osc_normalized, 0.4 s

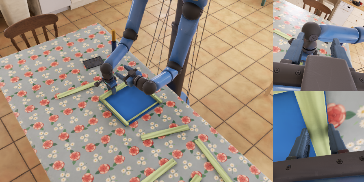R 503 15 44, -15 -1 -99, 8 -100 0, 39. L 507 146 332, 14 -98 -13, -97 -16 18, 58. Base. Camera 1136 1106 1414, -41 -53 -74, -81 59 2

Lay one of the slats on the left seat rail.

[0.001, -0.020, -0.006, 0.000, 0.000, 0.000, 0.46, 0.000, 0.000, 0.000, 0.000, 0.000, 0.000, -0.23, 0.000, 0.000, 0.000]
